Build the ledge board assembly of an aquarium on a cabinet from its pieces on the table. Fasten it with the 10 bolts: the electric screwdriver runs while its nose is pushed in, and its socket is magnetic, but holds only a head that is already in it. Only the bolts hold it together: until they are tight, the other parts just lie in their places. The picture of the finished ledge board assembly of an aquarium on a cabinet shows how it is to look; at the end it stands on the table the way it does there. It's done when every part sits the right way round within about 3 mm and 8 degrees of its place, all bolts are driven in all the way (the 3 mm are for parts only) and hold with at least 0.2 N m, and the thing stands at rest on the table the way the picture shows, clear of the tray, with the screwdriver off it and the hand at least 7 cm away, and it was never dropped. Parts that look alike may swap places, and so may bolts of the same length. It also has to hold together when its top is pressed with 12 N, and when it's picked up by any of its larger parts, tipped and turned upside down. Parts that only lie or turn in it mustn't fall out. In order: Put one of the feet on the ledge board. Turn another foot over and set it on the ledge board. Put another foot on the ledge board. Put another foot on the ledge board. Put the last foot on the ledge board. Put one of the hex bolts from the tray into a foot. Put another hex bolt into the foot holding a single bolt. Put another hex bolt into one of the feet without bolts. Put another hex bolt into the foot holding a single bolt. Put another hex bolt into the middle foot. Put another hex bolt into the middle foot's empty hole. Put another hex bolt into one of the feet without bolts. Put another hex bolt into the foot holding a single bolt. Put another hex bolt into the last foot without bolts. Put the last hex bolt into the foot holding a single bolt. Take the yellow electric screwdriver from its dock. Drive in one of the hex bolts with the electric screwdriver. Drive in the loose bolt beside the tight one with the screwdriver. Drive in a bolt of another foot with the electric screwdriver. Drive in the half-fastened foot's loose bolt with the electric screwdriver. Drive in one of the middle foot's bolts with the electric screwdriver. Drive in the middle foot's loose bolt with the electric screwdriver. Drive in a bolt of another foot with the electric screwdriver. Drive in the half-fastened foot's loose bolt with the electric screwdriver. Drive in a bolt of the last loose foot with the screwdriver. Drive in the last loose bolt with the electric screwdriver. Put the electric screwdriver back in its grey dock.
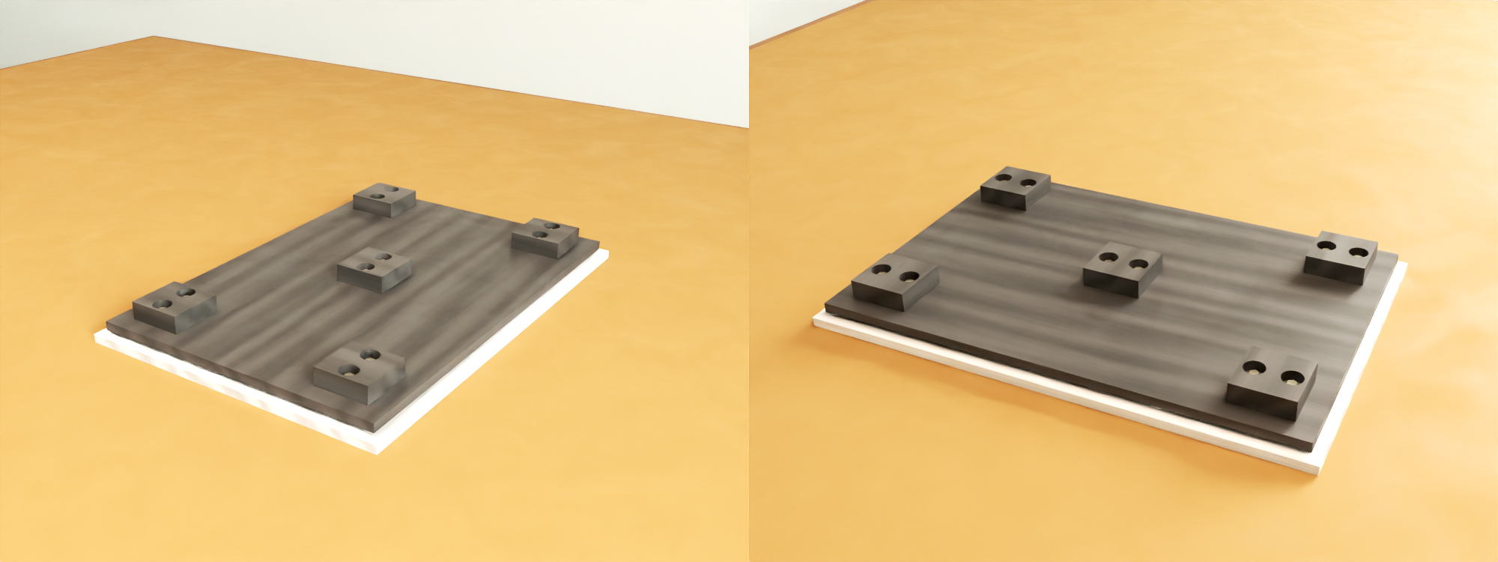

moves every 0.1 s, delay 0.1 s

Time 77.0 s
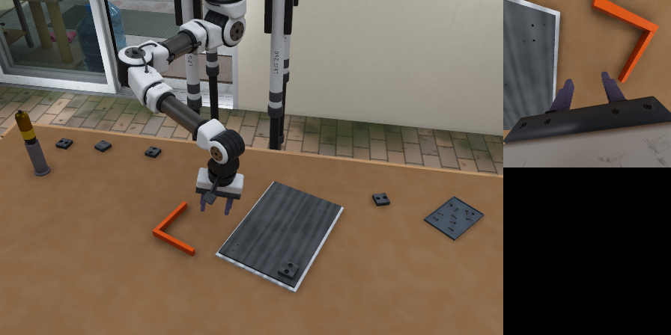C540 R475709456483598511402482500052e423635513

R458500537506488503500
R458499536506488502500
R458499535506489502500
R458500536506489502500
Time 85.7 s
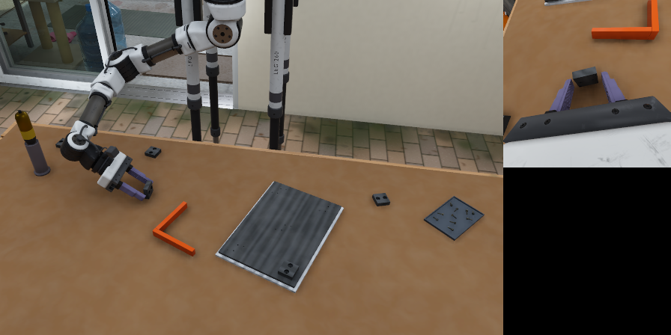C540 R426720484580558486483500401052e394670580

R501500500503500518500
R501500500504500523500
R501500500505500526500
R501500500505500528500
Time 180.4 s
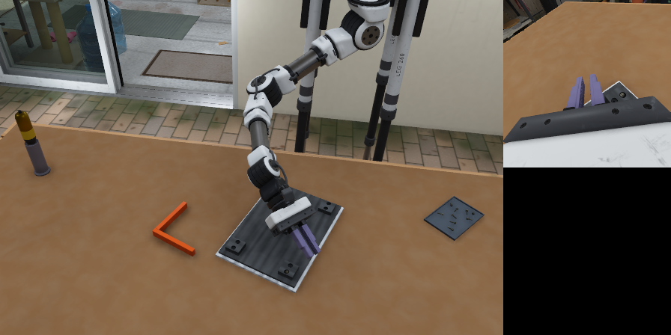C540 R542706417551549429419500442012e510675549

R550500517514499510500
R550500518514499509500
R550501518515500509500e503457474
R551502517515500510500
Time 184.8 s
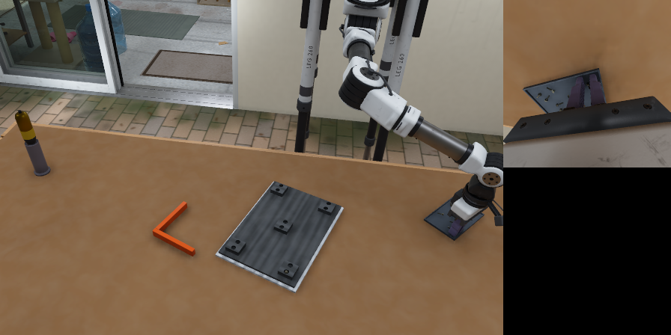C540 R638723451494600507420500440012e569638493

hold
hold
hold
hold
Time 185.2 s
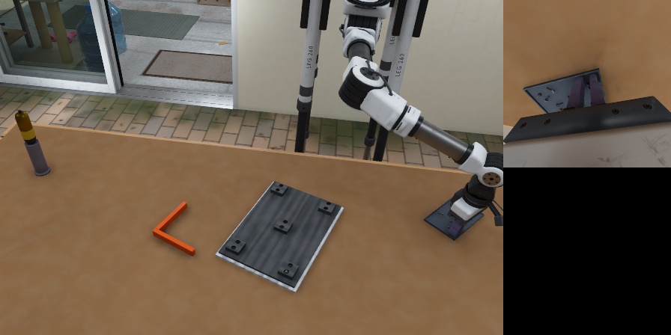C540 R638723451494600507420500440012e569638493

hold
hold
hold
hold
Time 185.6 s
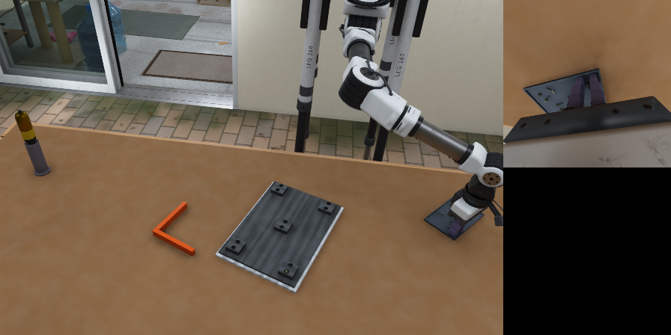C540 R638723451494600507420500440012e569638493

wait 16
R500502500500500500488
hold
hold
hold
hold
hold
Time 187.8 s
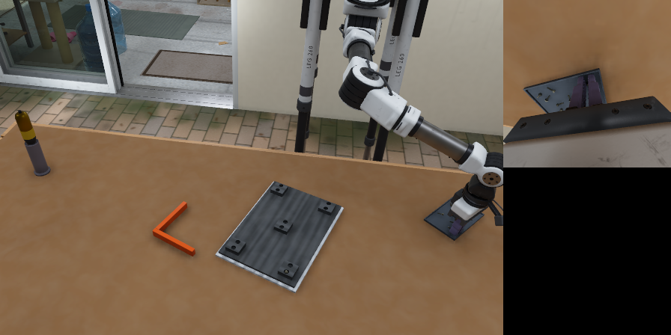C540 R638723451494600507420500440006e569638493

R499501499
R499497499
R498491499
R492483498498500498500
R482479495495500496500
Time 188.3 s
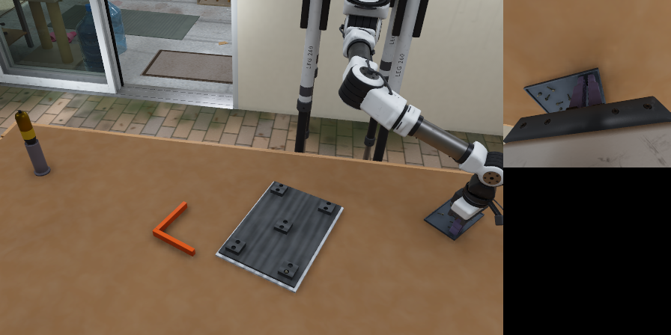C540 R638721451494600507420499440006e568637493

R469480490491500494500
R458484487488500492500
R452488486487501490500
R450490486486501490500
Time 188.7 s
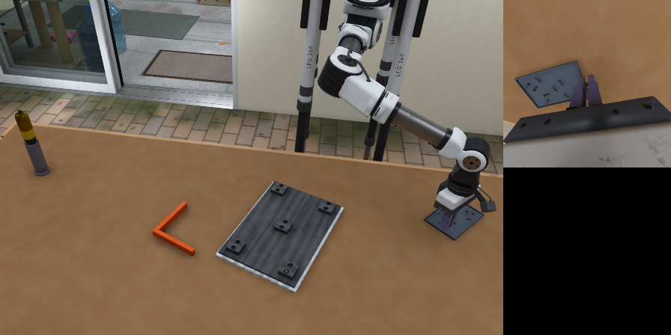C540 R626713447502600495420499440006e552631498

R450491485486500490500
R451492485486500490500
R450493484486501489500
R450493484486501489500
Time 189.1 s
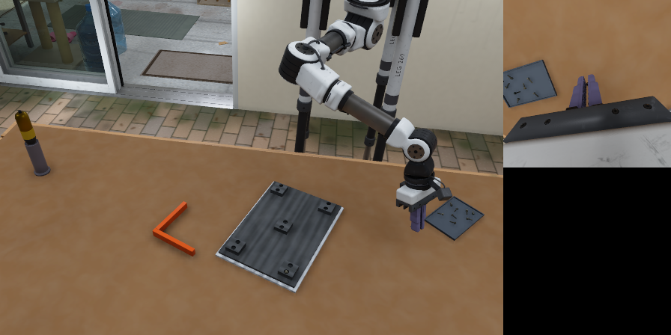C540 R605709440517595475419499441006e528631512

R450493485486500490500
R450494485485500490500
R450495485485501490500
R450496485486501490500
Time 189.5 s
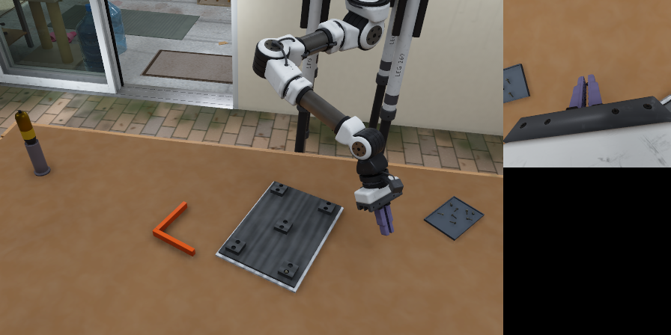C540 R581706433533582453419499442006e509640534

R450496485486500489500
R449498484485500489500
R449499485485501490500
R449500485486501490500
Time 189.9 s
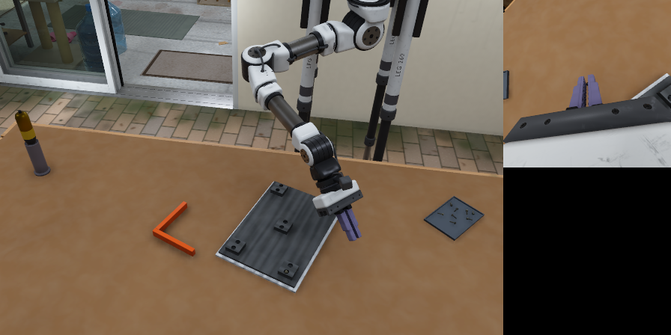C540 R562704427543567440419500442006e504651545

R449500485486500490500
R449501485485500490500
R451504486485500490500
R455508487487500491500
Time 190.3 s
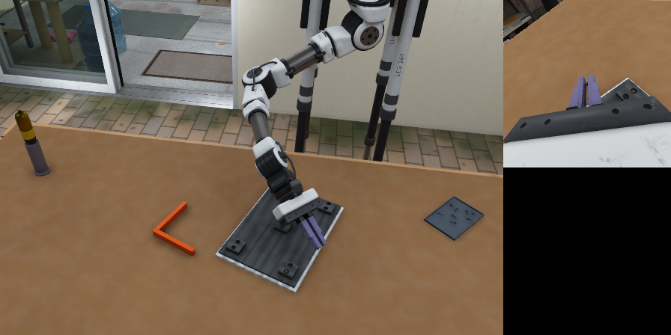C540 R541704420552546428418501442006e507673553

R468513491491500494500
R482517494494501497500
R493515497497501499500
R499511499
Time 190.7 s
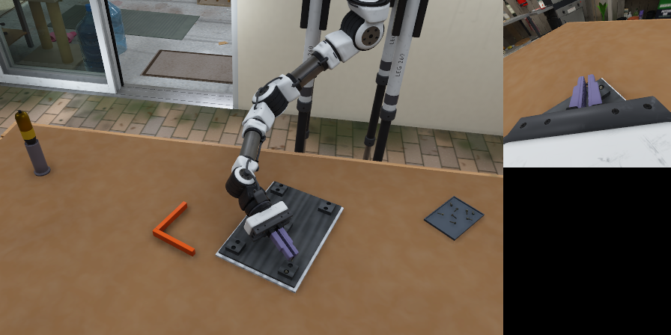C540 R526709416556529422418501442006e515684549

R501507500
R500505500
R500504500
R501503500
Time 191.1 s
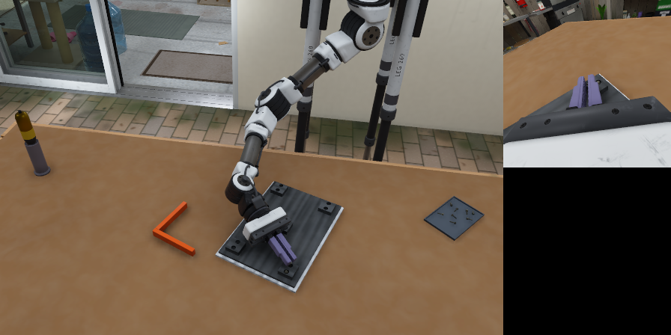C540 R526713416555529422418501442006e517686549

R501503500
R500502500
hold
hold
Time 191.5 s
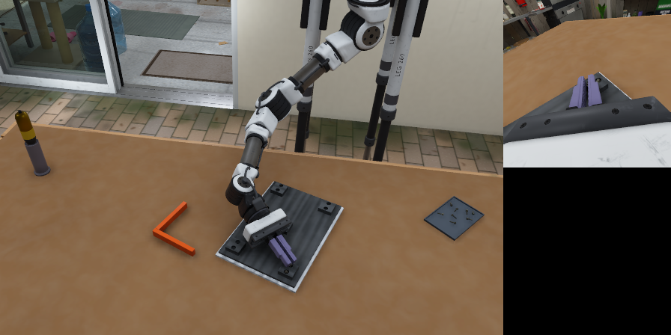C540 R526714416555529422418501442006e517687548

hold
hold
hold
hold
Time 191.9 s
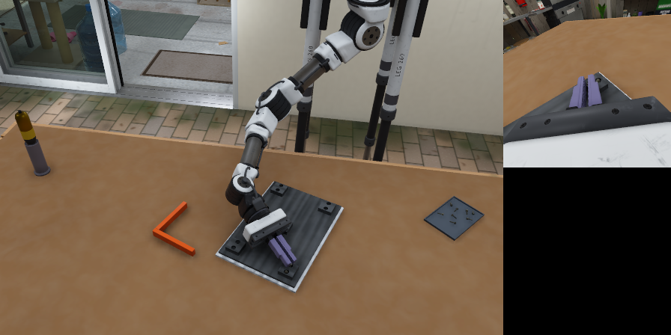C540 R526714416555529422418501442006e517687548

hold
hold
hold
hold
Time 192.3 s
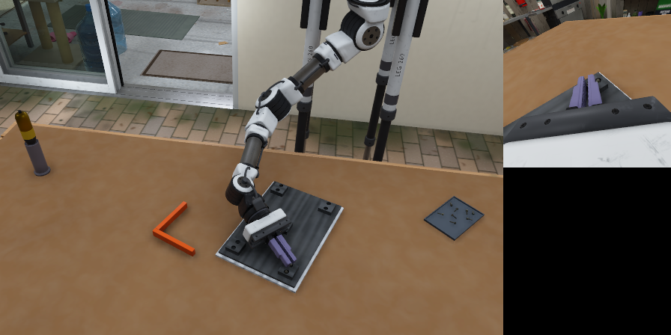C540 R526714416555529422418501442006e517687548

hold
hold
hold
hold
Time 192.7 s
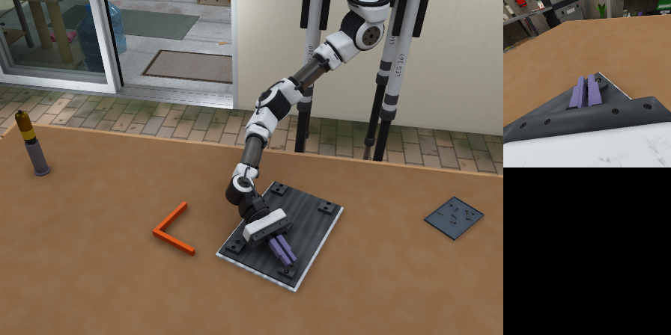C540 R526714416555529422418501442006e517687548

hold
hold
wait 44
R500501500500500500514
R500501500500500500506
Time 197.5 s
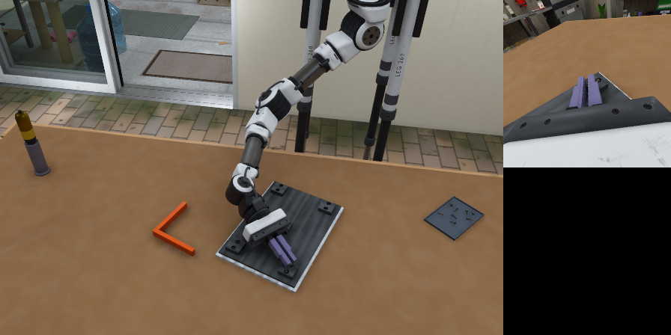C540 R526714416555529422418501442006e517687548

hold
hold
hold
hold
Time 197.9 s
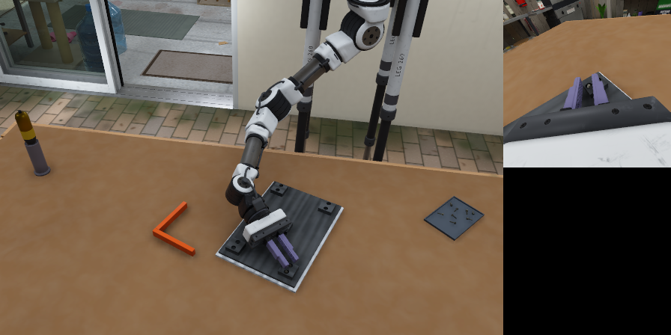C540 R526714416555529422418501442012e517687548

R500498500
R500493500
R503488501501500501500
R513485505505499505500
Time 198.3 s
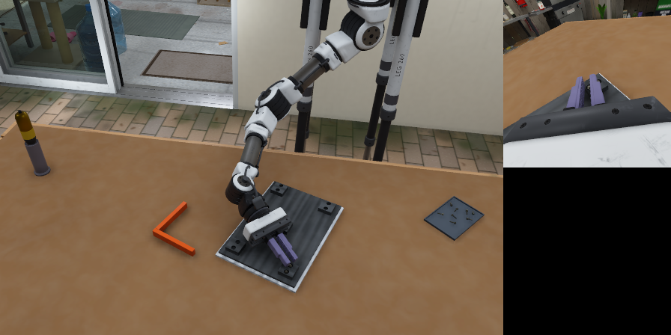C540 R526712416555529422418501443012e517686549

R525484510510499510500
R536487515514499515500
R544493519517498518503
R548498522518497519500
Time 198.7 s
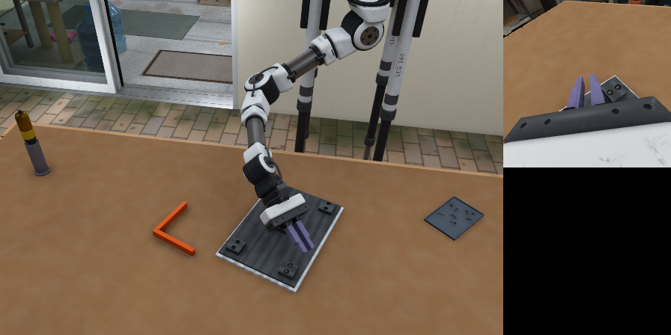C540 R538707421550550429419496441012e508675553

R548500522518496518500e490435479
R548500522518496517496
R548500522517496516500
R547500522516496516500
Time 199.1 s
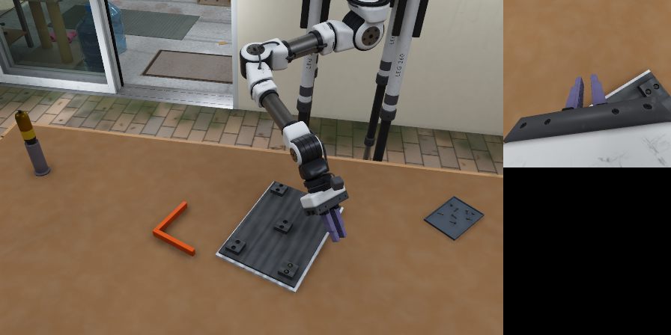C540 R558706430535577447424491435015e503647545

R547502522516496515500
R548503521515495514500
R548504521515495513500
R549503522514495512500
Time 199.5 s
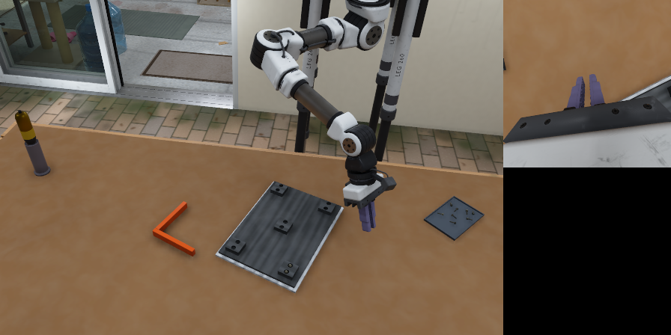C540 R578708440519593468431489428011e512631530

R549503522513495511500
R549504522512494510500
R549504521511494510500
R550505521511495509500
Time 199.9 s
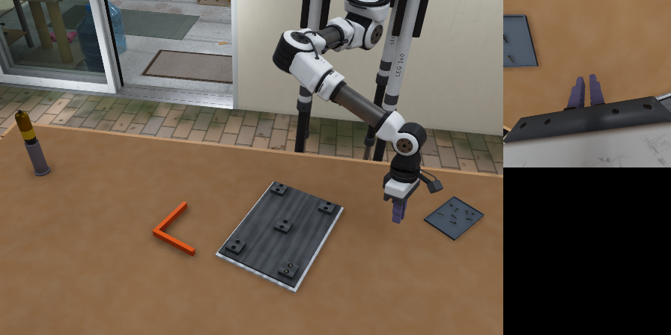C540 R599709449505599486439492421011e527625514

R550506521510495507500
R549507521508494506500
R548508521507494505500
R547510520505495503500
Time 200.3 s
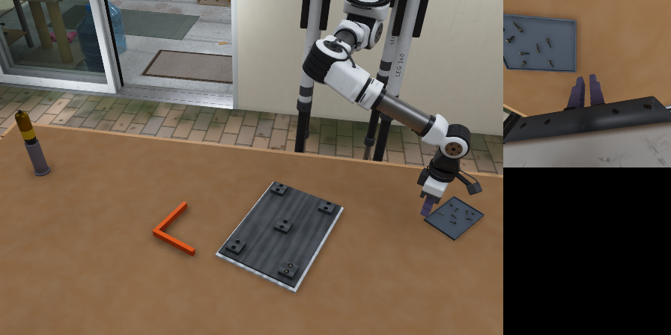C540 R620712459495600499446497416011e545625502

R542513518504495502500
R529517512
R517517507501498500500
R508514503
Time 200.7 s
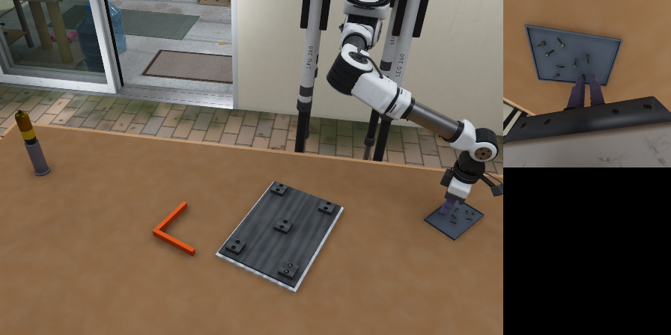C540 R635718465491600504451499413011e560629496

R503509501
R500506500
R499505500
R500504500
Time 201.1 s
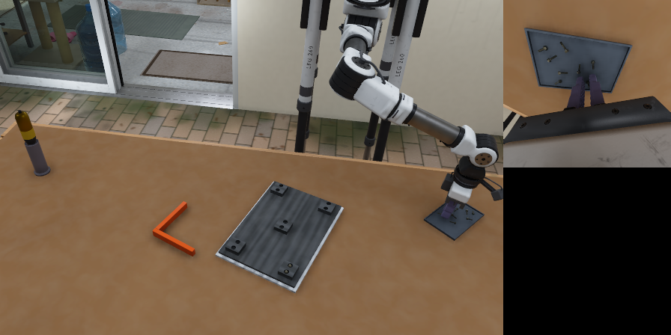C540 R636722466492600504451500413011e562632495

R500504500
R500503500
R500502500
hold
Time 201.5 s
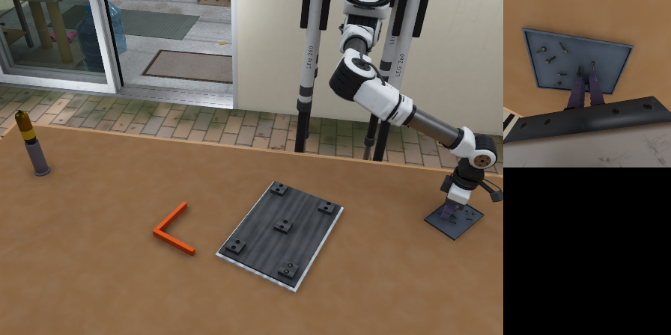C540 R636723466492600504451500413011e562633495

hold
hold
hold
hold
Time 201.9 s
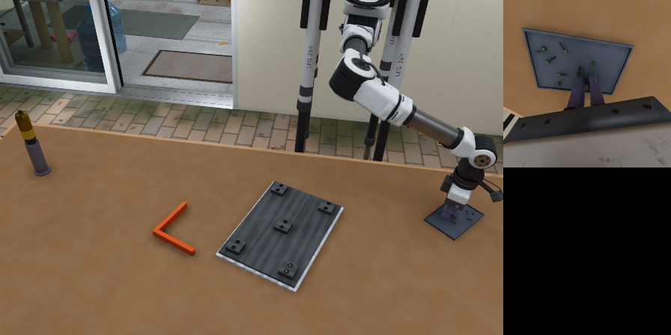C540 R636723466492600504451500413011e562633495

hold
hold
hold
hold
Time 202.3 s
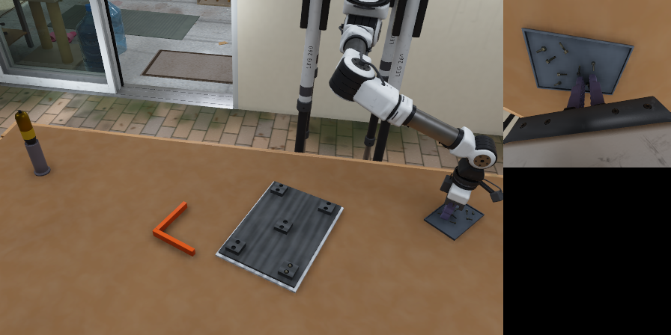C540 R636723466492600504451500413011e562633495

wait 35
R500502500500500500489
hold
hold
hold
hold
hold
R499500499
R499494499
